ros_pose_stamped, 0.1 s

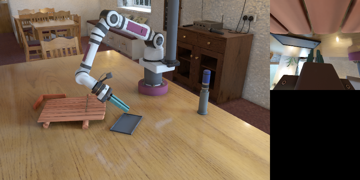R 265 192 40, -64 46 -62, -58 -81 1, 10. Camera 664 1038 550, -43 -81 -41, -88 47 -1
pose: {position: {x: 0.2651, y: 0.1918, z: 0.0397}, orientation: {x: -0.856, y: 0.277, z: 0.417, w: 0.132}}
gripper: {position: 0.0101}

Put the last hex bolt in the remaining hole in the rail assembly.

pose: {position: {x: 0.2649, y: 0.1926, z: 0.0289}, orientation: {x: -0.855, y: 0.280, z: 0.415, w: 0.138}}
